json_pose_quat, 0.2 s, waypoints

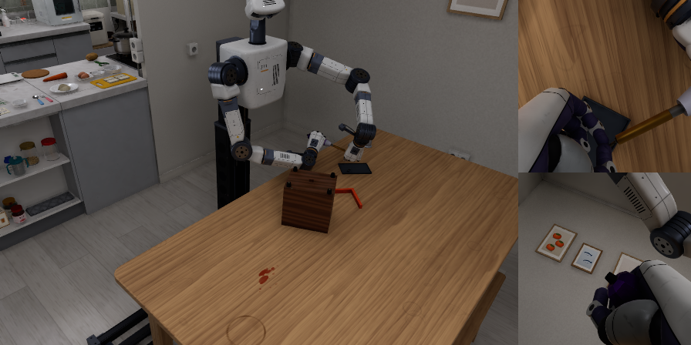R 258 235 121, -38 87 -32, -4 33 94, 0, tips 34 65 102, 20 38 68, 6 36 68, -9 32 64, -21 30 62. L 447 237 106, -51 72 -47, -2 54 84, 0, tips 18 -41 105, 19 -53 108, 7 -44 65, -10 -42 58, -22 -41 52. Base. Camera 1313 -1340 1065, -57 62 -53, 73 69 2
{"right": {"position": [0.258, 0.235, 0.121], "rotation": [0.146, 0.127, -0.801, -0.566], "gripper": 0.000, "thumb": [0.034, 0.065, 0.102], "index": [0.020, 0.038, 0.068], "middle": [0.006, 0.036, 0.068], "ring": [-0.009, 0.032, 0.064], "little": [-0.021, 0.030, 0.062]}, "left": {"position": [0.447, 0.237, 0.106], "rotation": [0.228, 0.135, -0.848, -0.459], "gripper": 0.000, "thumb": [0.018, -0.041, 0.105], "index": [0.019, -0.053, 0.108], "middle": [0.007, -0.044, 0.065], "ring": [-0.010, -0.042, 0.058], "little": [-0.022, -0.041, 0.052]}, "base": [0.000, 0.000, 0.000]}

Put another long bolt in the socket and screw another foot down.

{"right": {"rotation": [0.144, 0.128, -0.803, -0.565], "thumb": [0.033, 0.070, 0.099], "index": [0.021, 0.047, 0.057], "middle": [0.005, 0.045, 0.057], "ring": [-0.011, 0.043, 0.051], "little": [-0.022, 0.039, 0.047]}, "left": {"gripper": 0.006, "thumb": [0.018, -0.031, 0.107], "index": [0.018, -0.062, 0.108], "middle": [0.007, -0.043, 0.073], "ring": [-0.010, -0.041, 0.064], "little": [-0.021, -0.040, 0.058]}}
